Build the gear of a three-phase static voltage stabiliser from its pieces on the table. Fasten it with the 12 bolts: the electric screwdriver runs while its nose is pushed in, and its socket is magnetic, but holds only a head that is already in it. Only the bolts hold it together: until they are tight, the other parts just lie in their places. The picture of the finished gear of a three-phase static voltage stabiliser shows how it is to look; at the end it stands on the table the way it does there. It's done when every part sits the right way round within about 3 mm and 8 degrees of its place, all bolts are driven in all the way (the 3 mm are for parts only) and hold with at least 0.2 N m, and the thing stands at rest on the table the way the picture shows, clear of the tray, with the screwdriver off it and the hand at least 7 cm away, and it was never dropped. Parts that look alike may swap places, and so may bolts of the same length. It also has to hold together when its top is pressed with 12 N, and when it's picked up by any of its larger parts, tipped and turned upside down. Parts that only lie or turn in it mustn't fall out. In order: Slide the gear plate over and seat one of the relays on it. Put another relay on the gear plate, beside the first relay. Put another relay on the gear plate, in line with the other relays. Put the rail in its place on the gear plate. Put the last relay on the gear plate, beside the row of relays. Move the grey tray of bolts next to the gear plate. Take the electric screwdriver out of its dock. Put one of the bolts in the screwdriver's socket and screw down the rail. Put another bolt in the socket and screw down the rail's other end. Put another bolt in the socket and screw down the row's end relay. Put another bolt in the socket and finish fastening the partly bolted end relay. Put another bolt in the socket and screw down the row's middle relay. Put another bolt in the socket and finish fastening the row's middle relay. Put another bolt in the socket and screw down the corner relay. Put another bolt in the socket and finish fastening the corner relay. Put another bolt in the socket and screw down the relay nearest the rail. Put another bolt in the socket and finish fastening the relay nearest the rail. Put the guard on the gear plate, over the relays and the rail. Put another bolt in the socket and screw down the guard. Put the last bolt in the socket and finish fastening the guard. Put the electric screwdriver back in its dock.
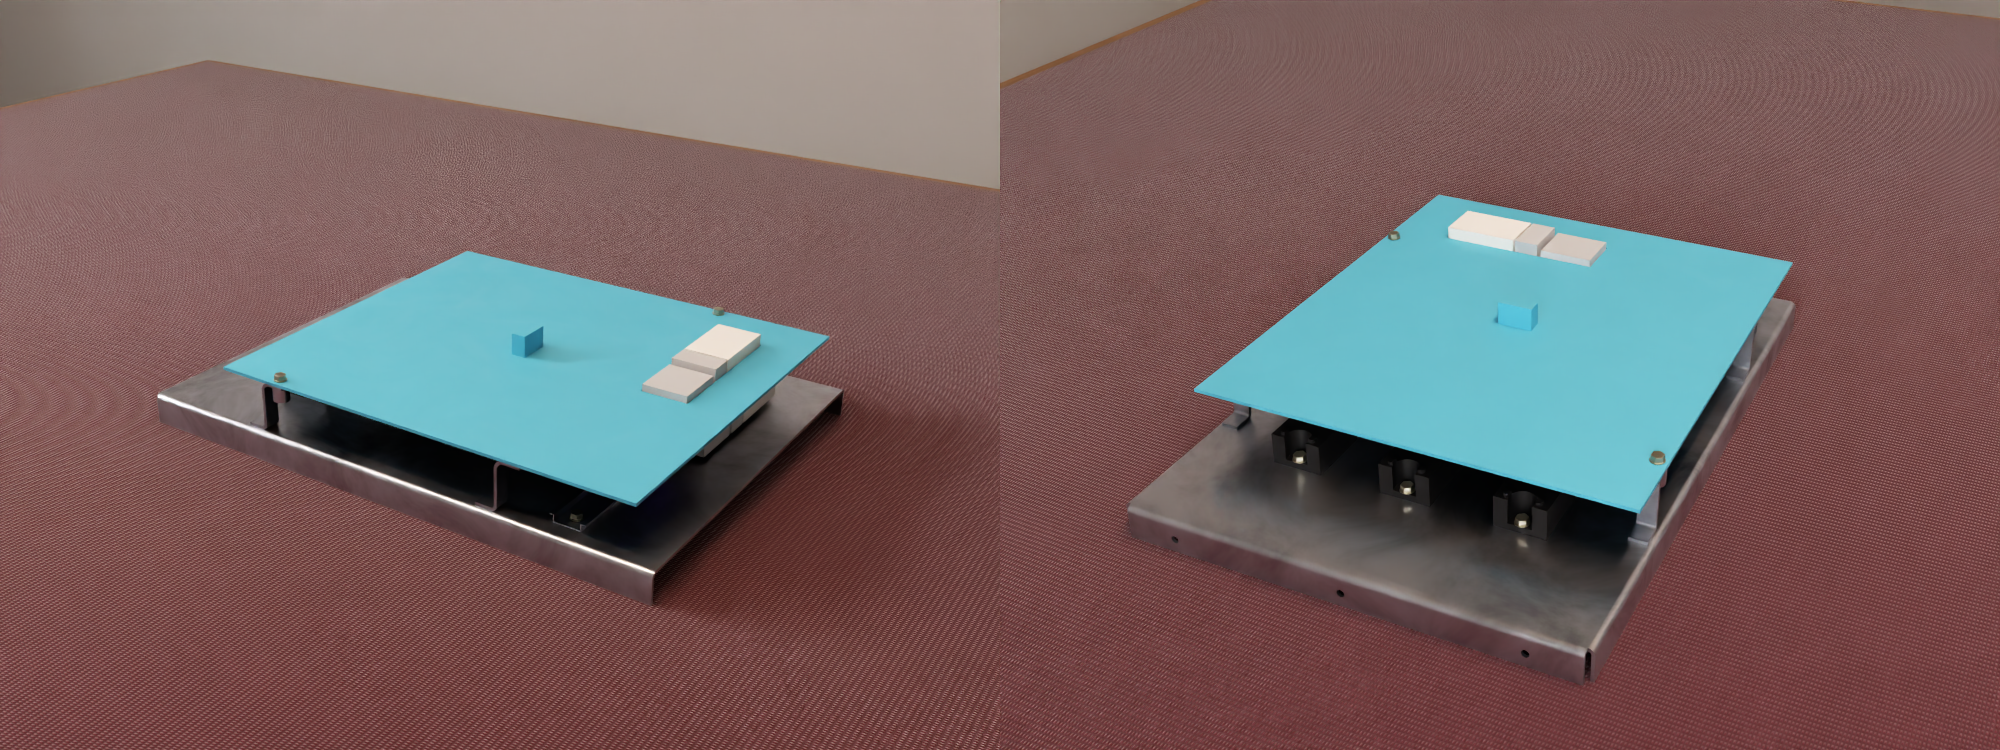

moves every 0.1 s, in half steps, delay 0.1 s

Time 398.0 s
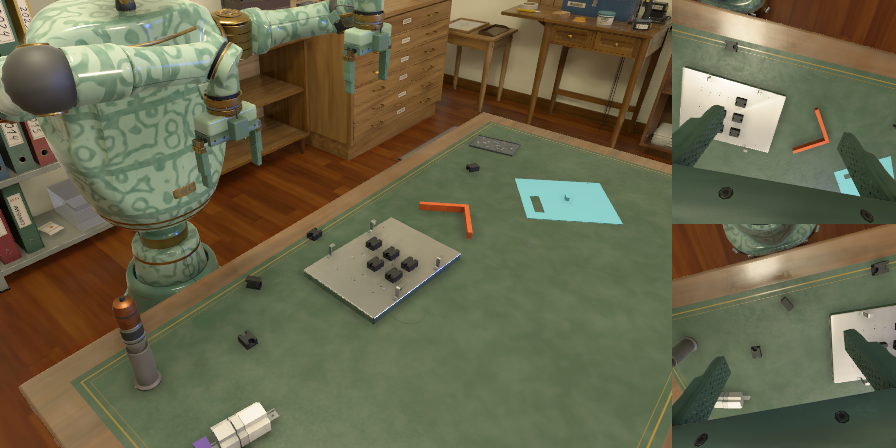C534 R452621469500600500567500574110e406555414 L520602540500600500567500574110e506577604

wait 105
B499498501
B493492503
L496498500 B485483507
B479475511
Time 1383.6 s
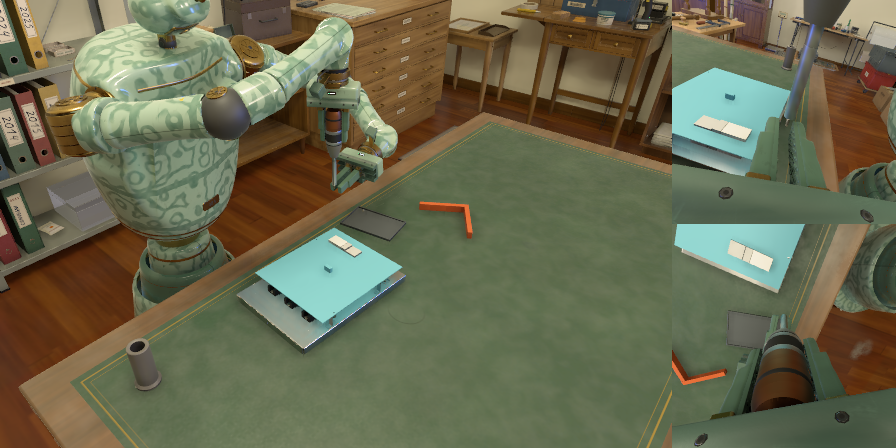C534 R501626517500600499401500517038e453589467 L502658517443519420418500558011e503630624

L505502510
R500494500 L511504519
R500486500 L518506522502500498500
R498480494500498500500 L519508512502502496503
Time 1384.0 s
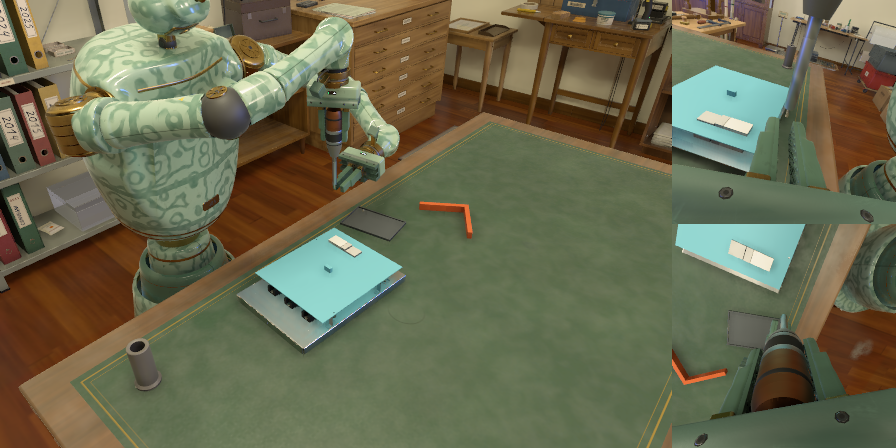C534 R501625517500600499401500516038e453588467 L504659520443520420418500558011e502629626

R498480480500492500500 L511510485504502494500
R499486458500484500500 L505512458508502495497
R499496432500472500500 L502510444511502493500
R499508416500464500500 L501508440511502491500
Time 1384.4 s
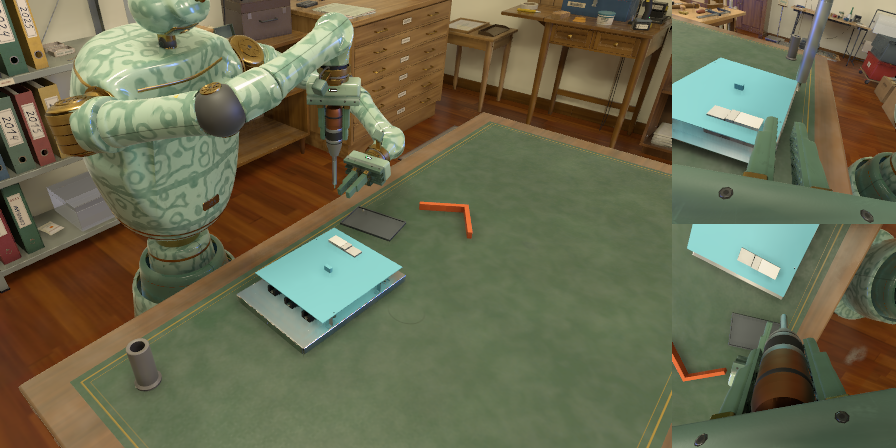C534 R501623507500600499400500503038e450586460 L506662513443526422420500559006e506631618

R497518409500462500500 L499506440511502491500
R495522409500462500500 L499506440511502491500
R497522409500462500500e473516436 L497506440511502491500
R499522410500462500500 L497504438511502491500e523492442
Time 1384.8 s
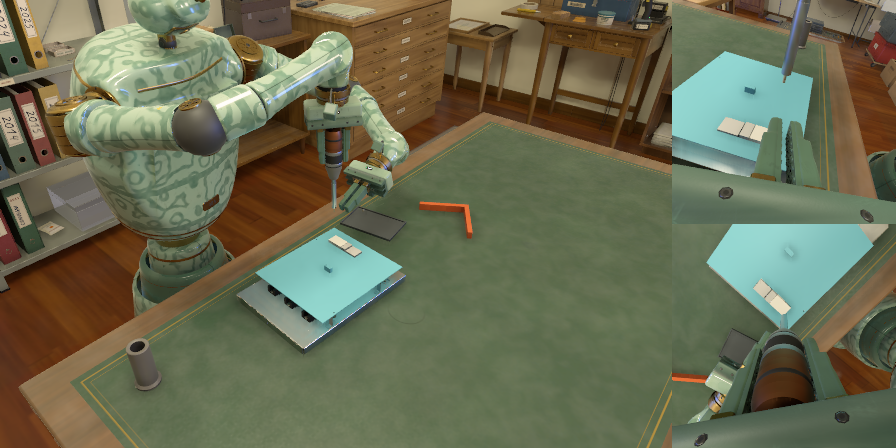C534 R501628487500600499404500474038e444589445 L506663499443536426421501561006e510631606

R499520410498462500500 L499504440511502491504
R497514409498462500500 L499502442509502491504
R497516409500462500500 L499508440511502493497
R502516406500460500500 L501508436511502491500
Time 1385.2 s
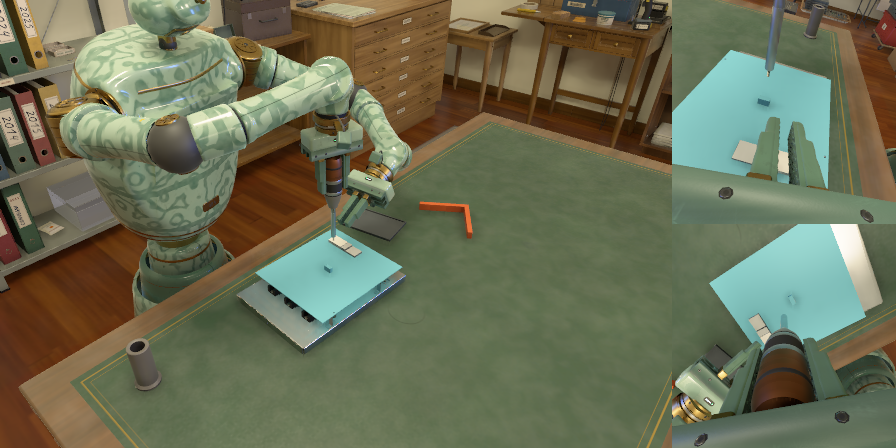C534 R500633467501600499416500446038e437590434 L506665485444545431422500563006e514629591

R499518408500460500500 L499510436511502491500
R499518412500462498500 L499510438511502491500
R499518412500462498500 L499508442511502493500
R501522416498464500500 L500508448509502493500
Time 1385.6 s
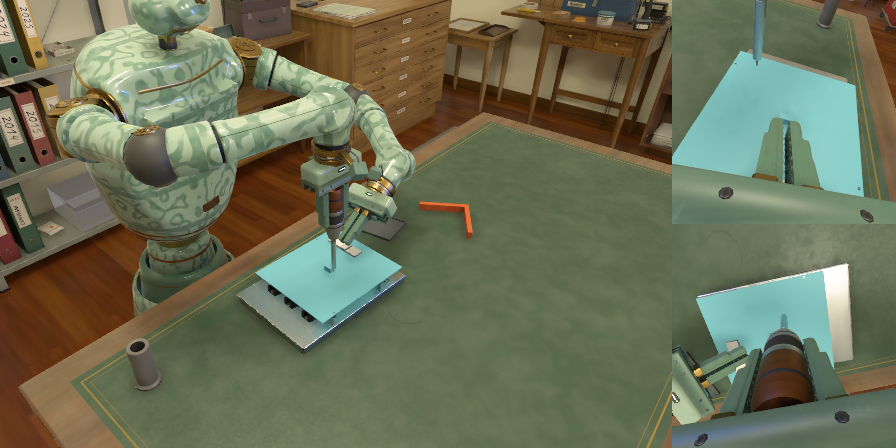C534 R501638446501600500436501424038e431591427 L506667471445554436424500565005e514626574

R499528434498472500500 L498516454507502493500
R499530458500480500500 L495526461504502494500
R500524480500490500500 L490536473502500496500
R500516496 L489538483
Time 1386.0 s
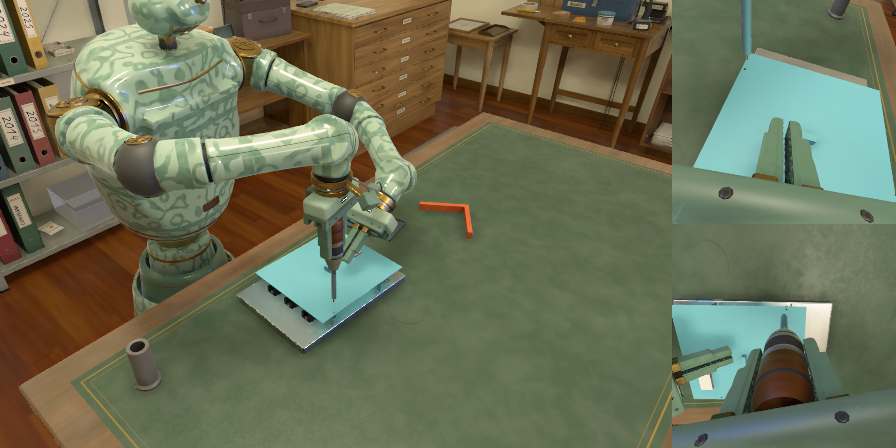C534 R501645435501600500449500414038e429594425 L505673462446558439425500566005e510627563

L493528489
L495516494
hold
hold
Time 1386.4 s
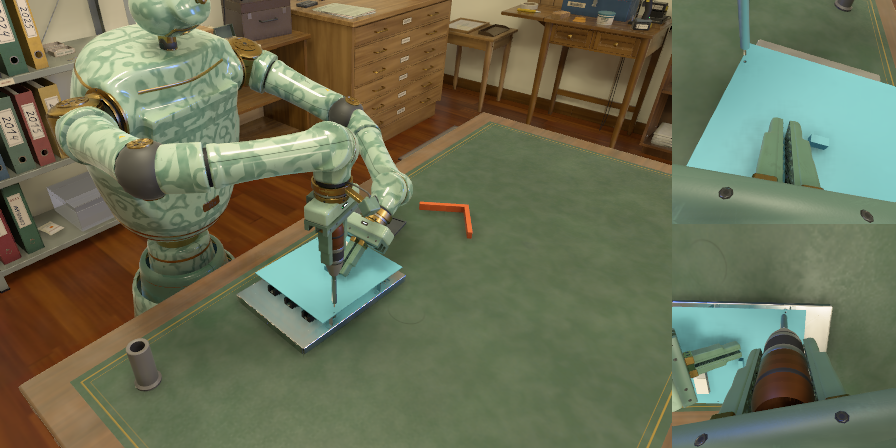C534 R501646435501600500449500414038e429594425 L504678461447559439425500566005e509629561

hold
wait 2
L500500502
L500502502
L498504500
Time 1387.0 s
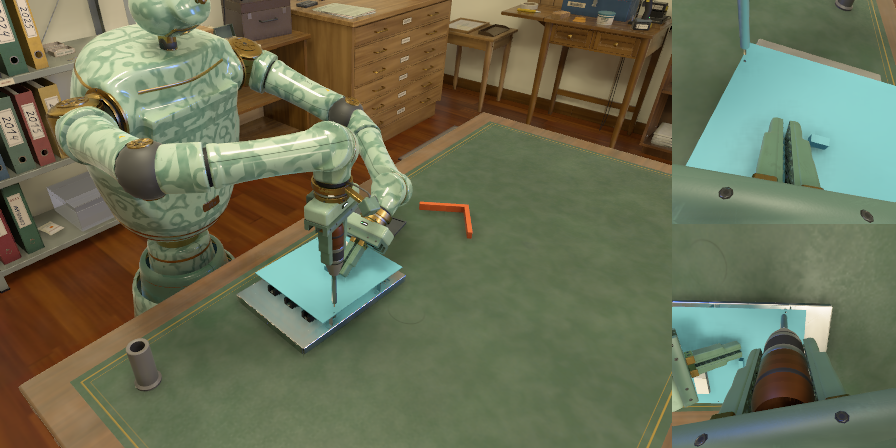C534 R501646435501600500448500414038e429594425 L504678461447559439425500566005e509630561

L498506500
L498506502
L498506502
hold
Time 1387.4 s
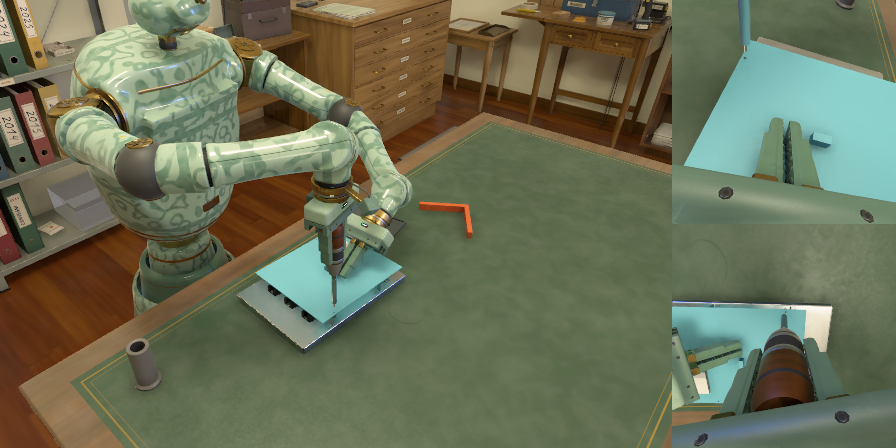C534 R501646435501600500448500414038e429594425 L504679461447558439425500566005e508630561

L498506500502500500500
hold
hold
L500506502
hold
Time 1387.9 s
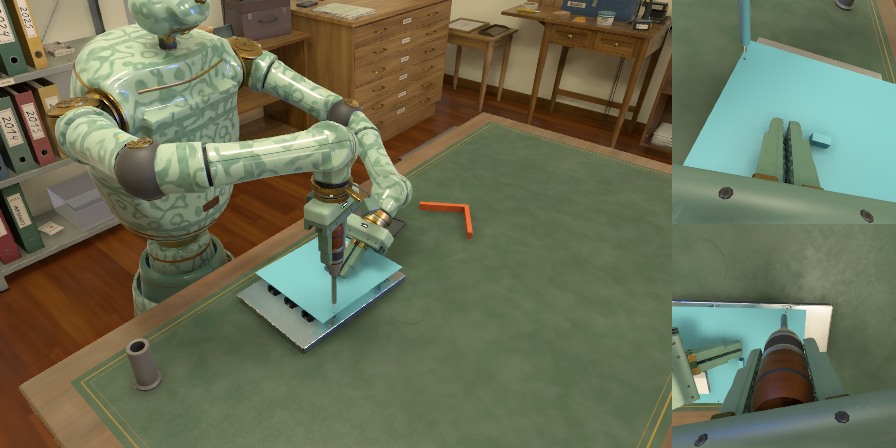C534 R501646435501600500448500414038e429594425 L504679461446558439425500566005e508630560

hold
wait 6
R500498500
R498500498
R498502496
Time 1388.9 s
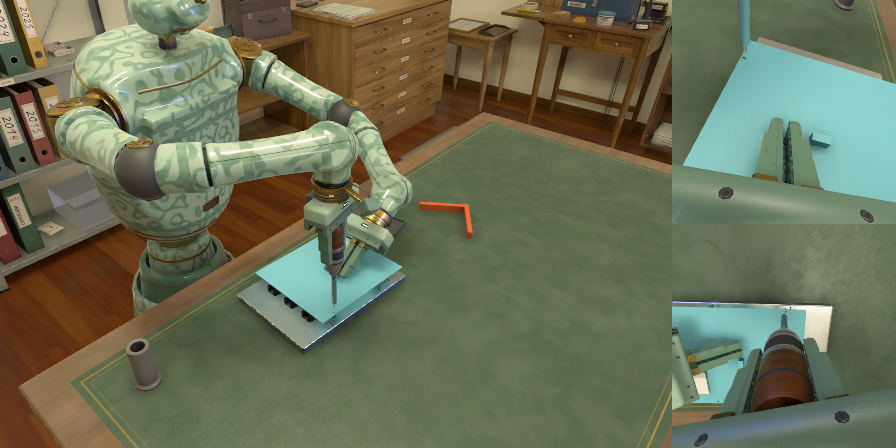C534 R501646435501600500448500414038e429594425 L504679461446558439425500566005e508630560

R500504496
R500506498
R500506500
R500504500
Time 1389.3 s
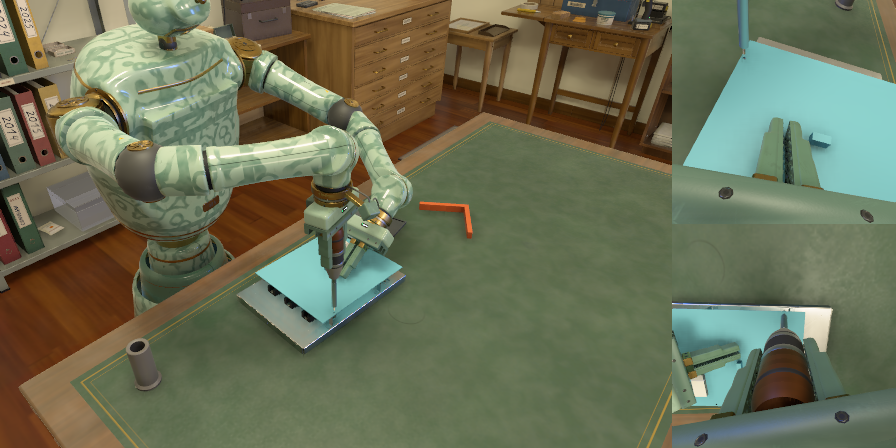C534 R501648435501600500449500414038e429595425 L504679461446558439425500566005e508630560

R500504500
R498504498
R498504498
R498504500
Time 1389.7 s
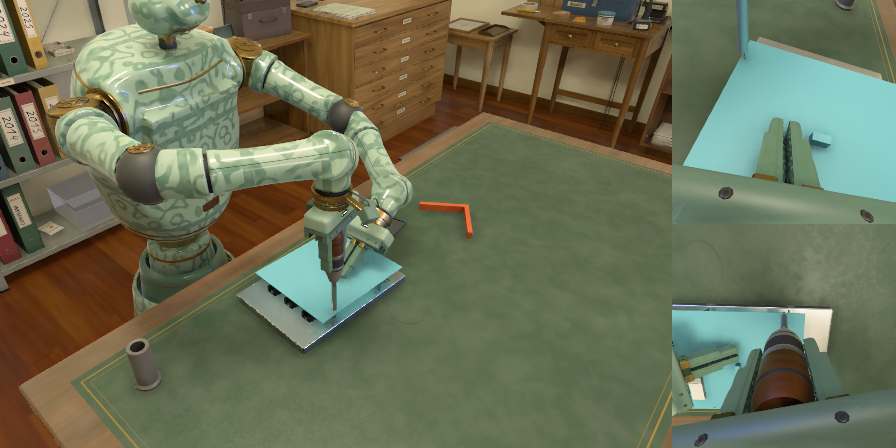C534 R501649434501600500448500414038e429596424 L504679461446558439425500566005e508630560

R498508502
R500496500
hold
hold
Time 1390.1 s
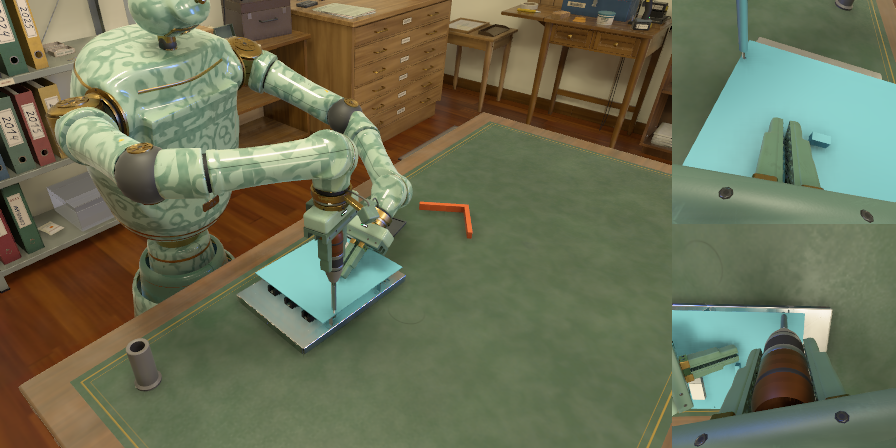C534 R501649434501600500448500414038e429596424 L504679461446558439425500566005e508630560

hold
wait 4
R500496504
hold
R500498502
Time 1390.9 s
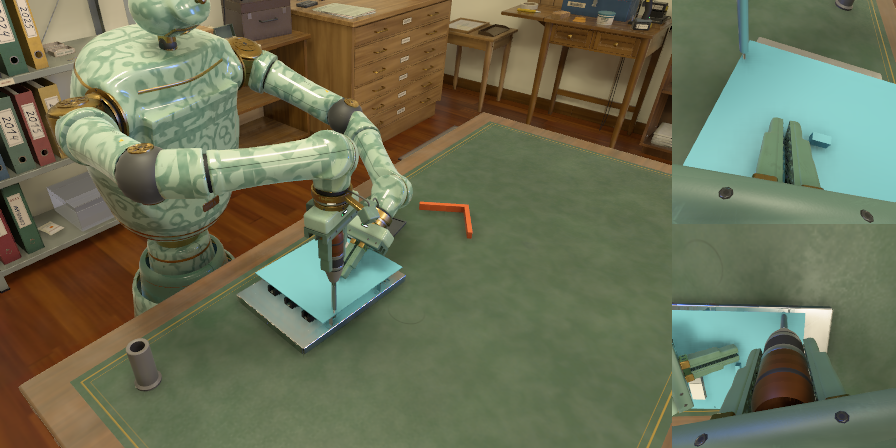C534 R501649435501600500448500414038e429596424 L504679461446558439425500566005e508630560

R500500500
hold
R500498502
R498496502
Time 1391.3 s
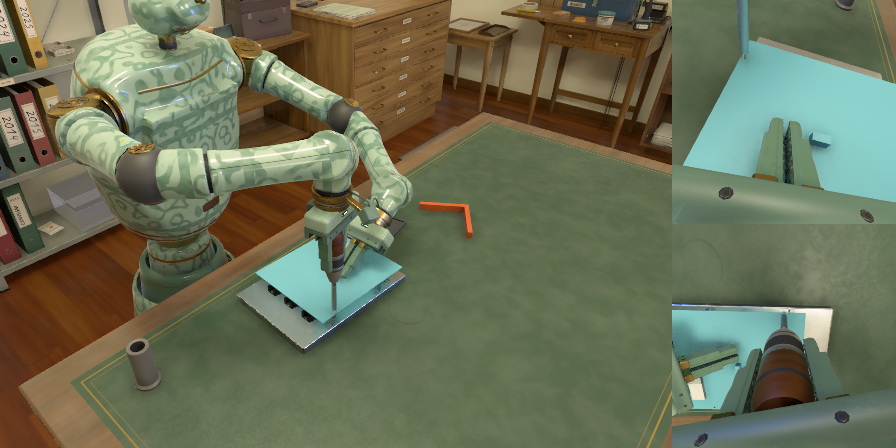C534 R501649435500600500448500414038e429596425 L504679461446558439425500566005e508630560

hold
R498496500
R498498500
R500498498
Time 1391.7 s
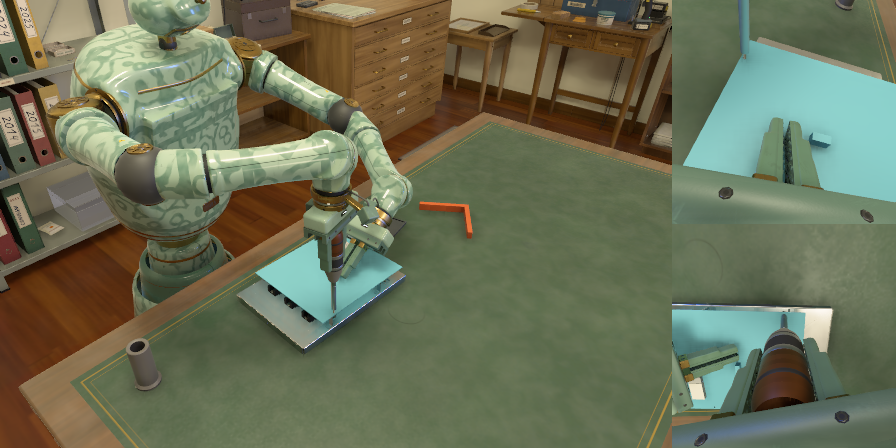C534 R500649435501600500448500414038e428596424 L504679461446558439425500566005e508630560

hold
R502498500
R502498502
R500498502
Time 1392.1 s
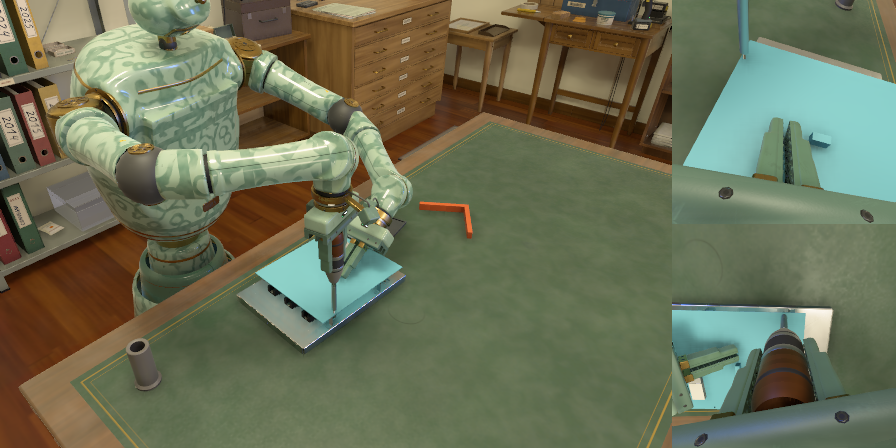C534 R501650435500600500449500414038e429596425 L504679461446558439425500566005e508630560

R498500502
R498504502500500498500
R498506502
R500506502
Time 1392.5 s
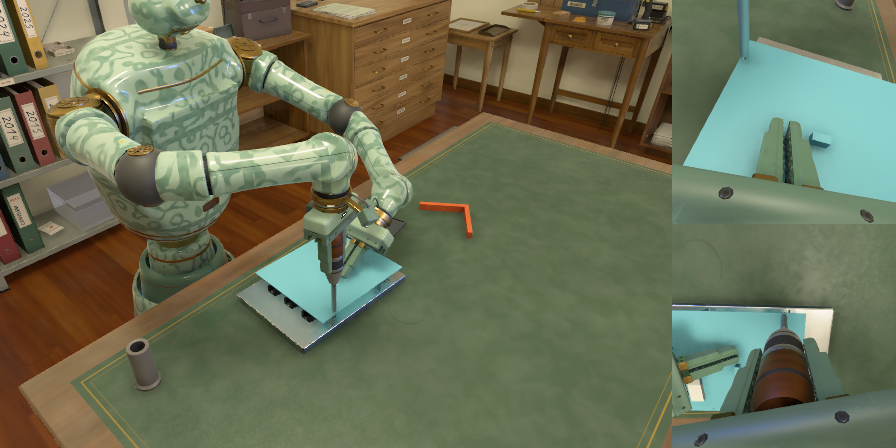C534 R501651435501600499449500414038e428597424 L504679461446558439425500566005e508630560

R500508502
hold
R500496500
hold
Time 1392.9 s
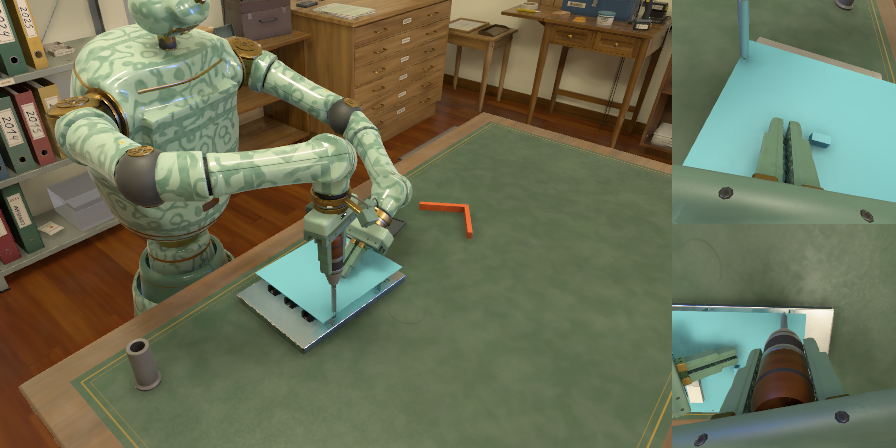C534 R501650435501600499449500414038e428597424 L504679461446558439425500566005e508630560

hold
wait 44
L498504500
L498502500
L498498500
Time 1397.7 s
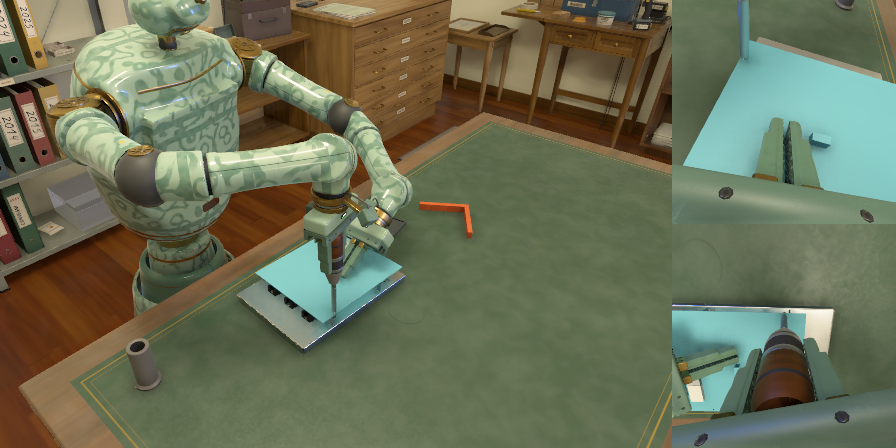C534 R501651435501600499448500414038e428597424 L503679461446558439425500566005e508630560

L498496500
L498494500
hold
hold
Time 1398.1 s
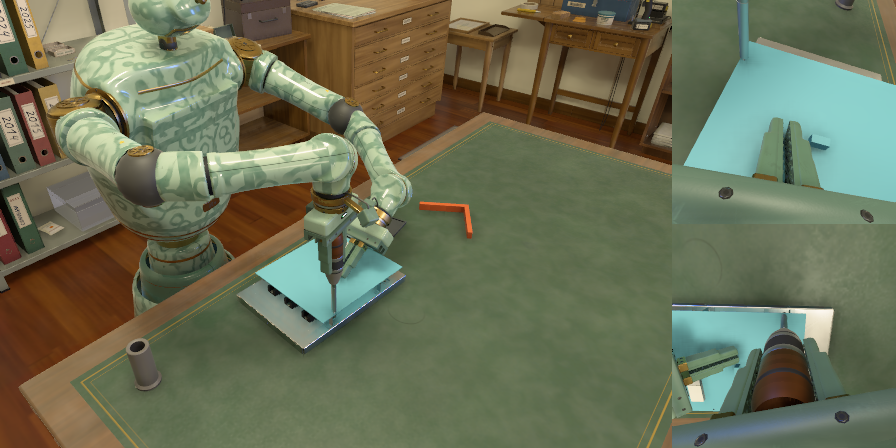C534 R501651435501600499448500414038e428597424 L503678461447559439425500566005e509630560

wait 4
R498502502
R498504502
R500506502
hold
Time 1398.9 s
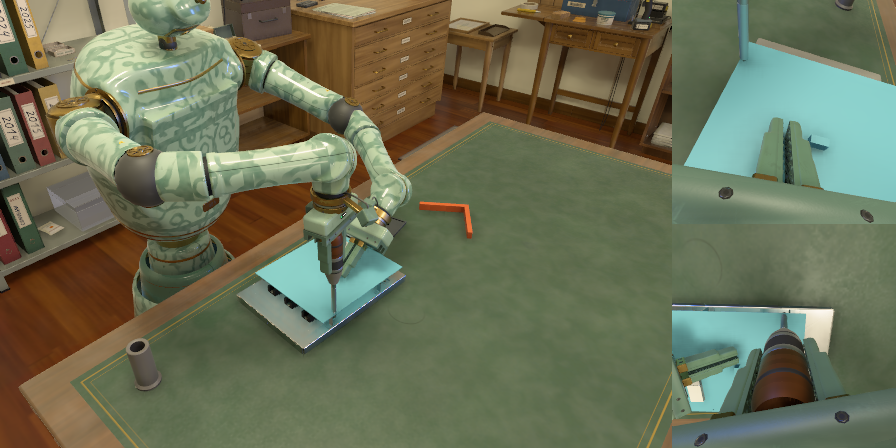C534 R500651435501600499449500414038e428597424 L503678461447559439425500566005e508630560

R500506502
hold
R498506500
hold
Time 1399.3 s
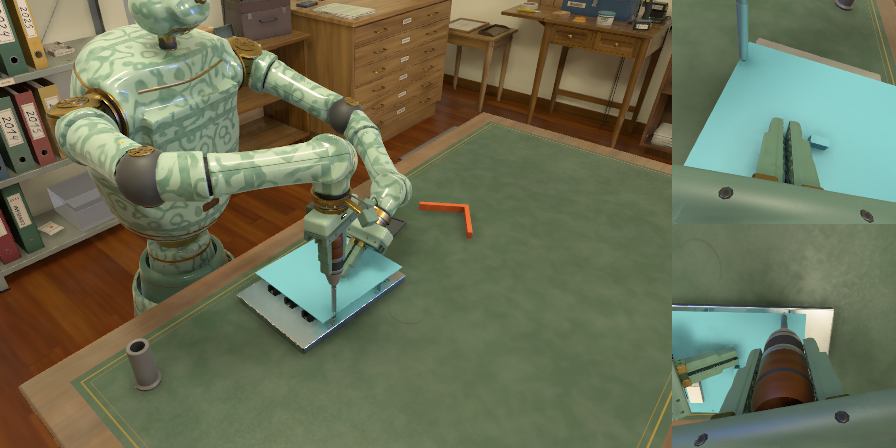C534 R501651435501600499449500414038e428597424 L503678461447559439425500566005e508630560

R500506502
R500506502
hold
R500506500
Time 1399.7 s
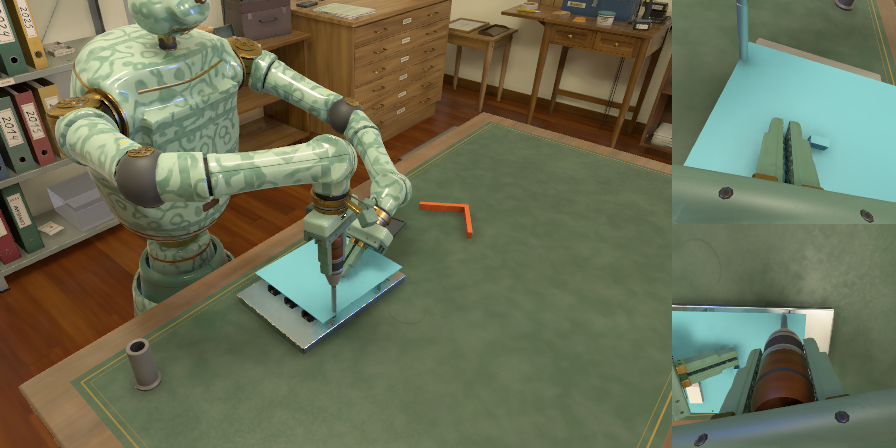C534 R501651435501600499449500414038e429597424 L503678461447559439425500566005e508630560

hold
R500508502
hold
hold
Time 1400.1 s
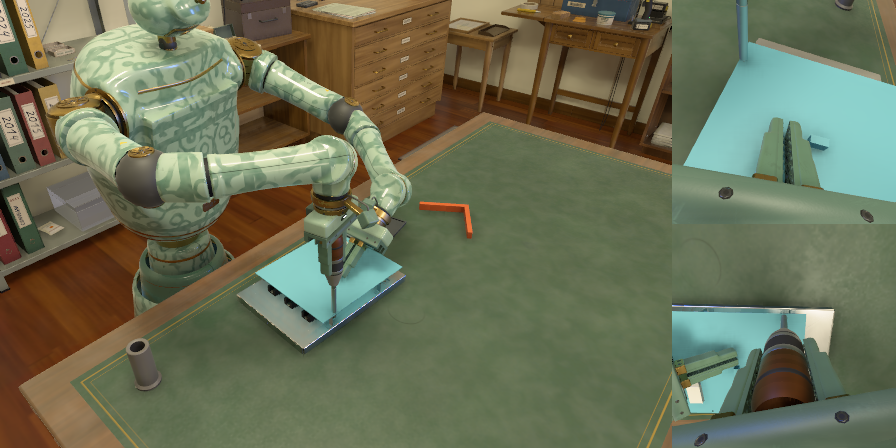C534 R501652435501600499448500414038e429598424 L503678461447559439425500566005e508630560

hold
hold
hold
hold
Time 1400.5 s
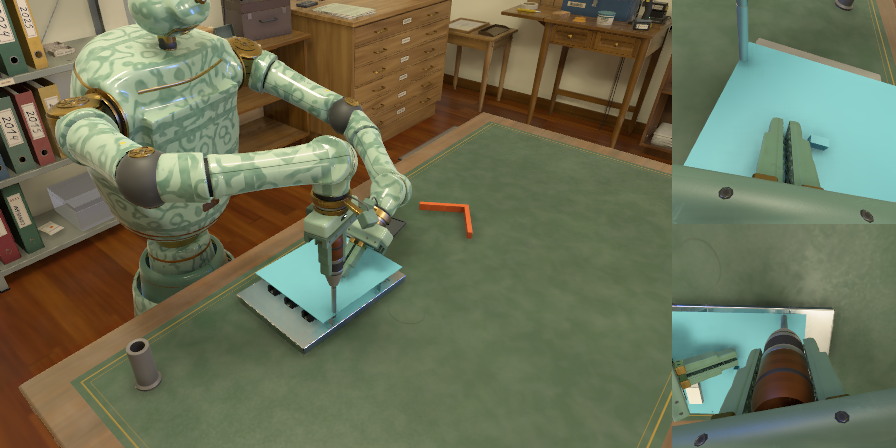C534 R501652435501600499448500414038e429598424 L503678461447559439425500566005e508630560

Re498486500
hold
L500504502
L500508500
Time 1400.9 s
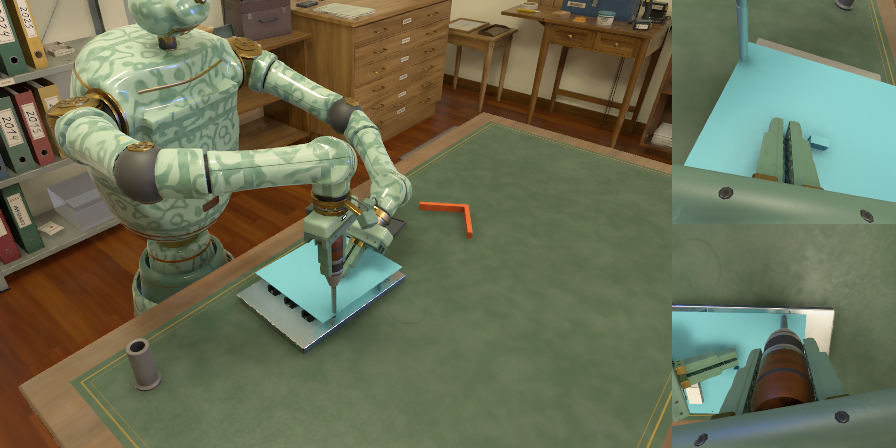C534 R501652435501600499448500414038e428595424 L503678461447559439425500566005e508630560

R500506500 L500508500
L500510500
hold
R500508502
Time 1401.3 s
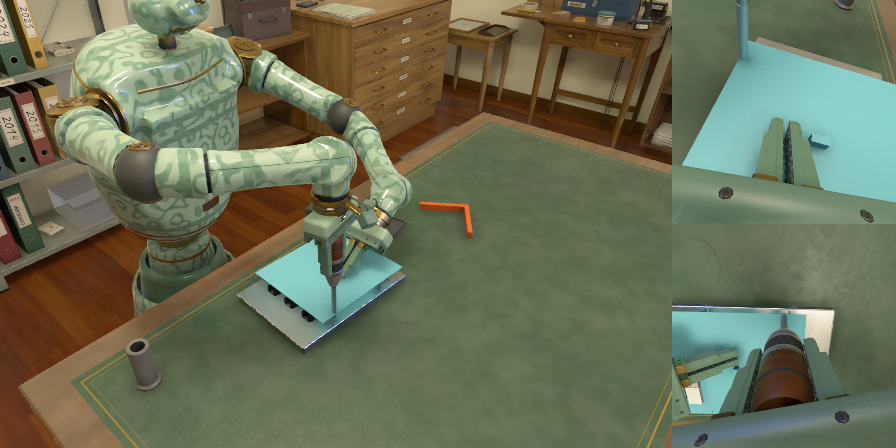C534 R500652435501600499449500414038e428596424 L503679461446558439425500566005e508630560

hold
L500512502
R500506500
R500508500 L500510502
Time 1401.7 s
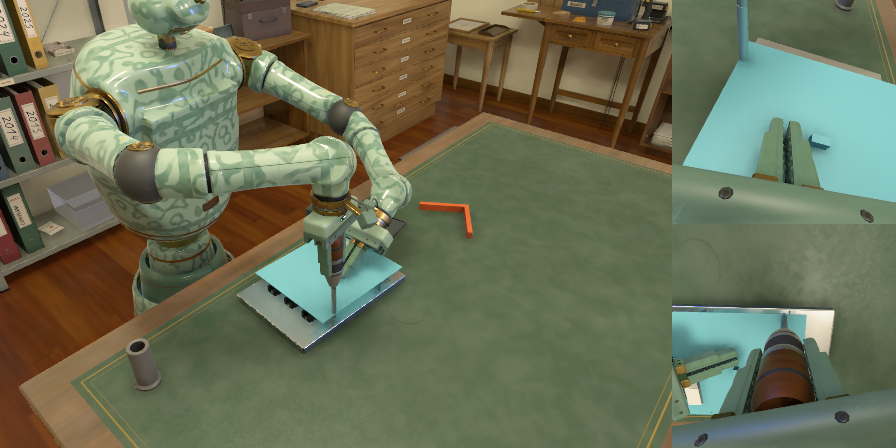C534 R500652435501600499449500414038e428596424 L503679461446558439425500566005e508630560

hold
hold
hold
hold
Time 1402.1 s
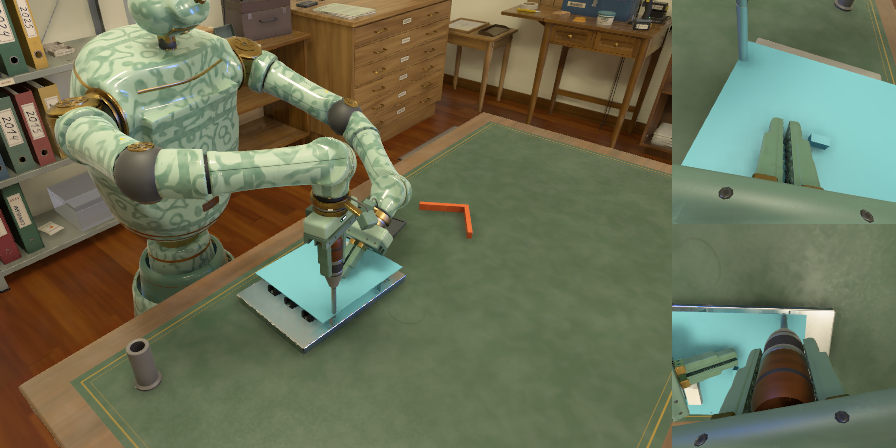C534 R500653435501600499449500414038e428596424 L503679461446558439425500566005e508630560

hold
R500508500
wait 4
Re500494502 Le494512498
hold
hold
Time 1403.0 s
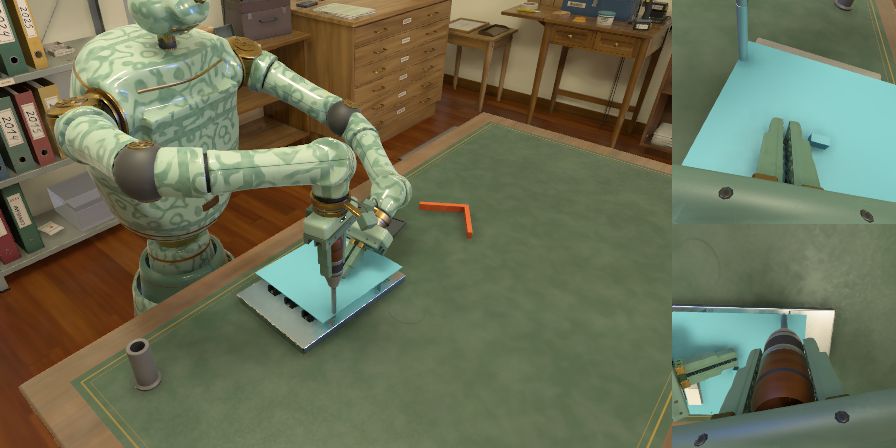C534 R500652435501600499449500414038e428595424 L503679461446558439425500566005e507632560

R500506502
R500498502
R500486500
R500468500
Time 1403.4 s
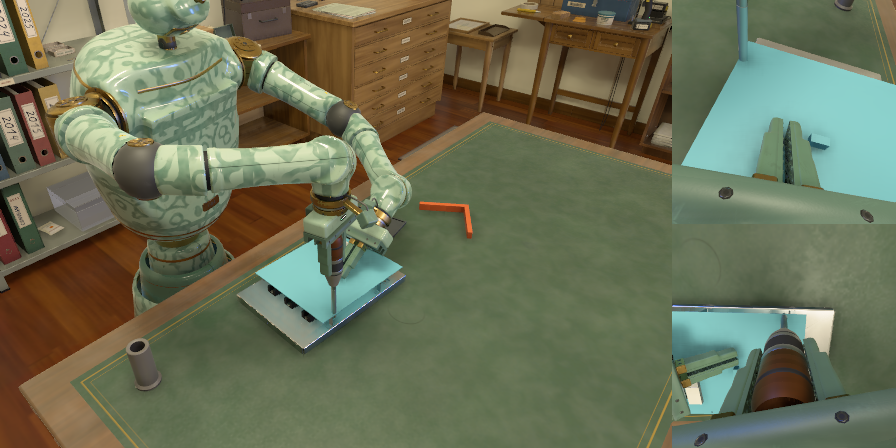C534 R500652435501600499449500414038e428594424 L503679461446558439425500566005e507632560

R500448500
R498454504 L500510502
R500470504 L500508502
R500486502 L502500504
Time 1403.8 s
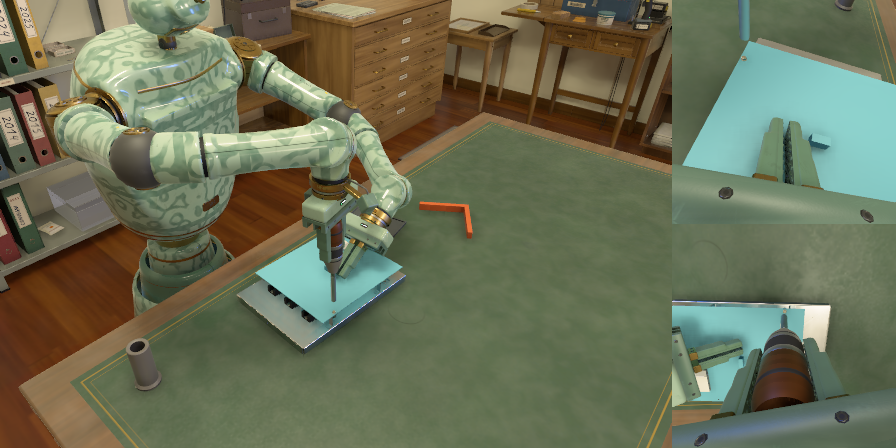C534 R500643435501600500449500414038e428589425 L503679461446558439425500566005e507632560

L505488508
L511468515502498500500
L514454523506494502500
L511462535519482510500
